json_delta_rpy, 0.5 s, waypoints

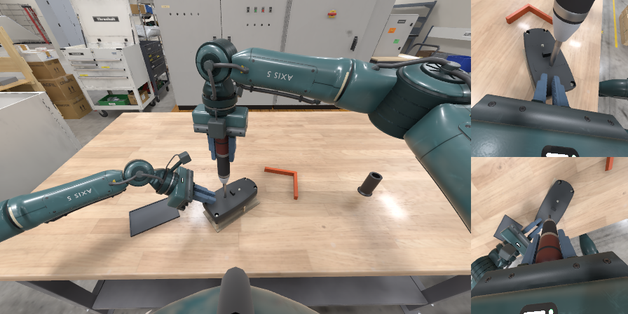R 453 31 1006, 0 0 -100, -17 -99 -1, 34. L 444 75 851, 13 -76 -63, -99 -17 0, 12. Base. Head 0 39. Camera 115 0 1273, 78 0 -63, 0 -100 0

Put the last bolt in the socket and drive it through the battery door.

{"right": {"position": {"x": 0.1, "y": 0.1, "z": -5.4}, "rotation": {"roll": -0.4, "pitch": 0.3, "yaw": 0.0}, "grip": 0.00}, "left": {"position": {"x": -1.0, "y": -0.2, "z": -6.9}, "rotation": {"roll": 0.4, "pitch": 0.3, "yaw": -0.1}}}
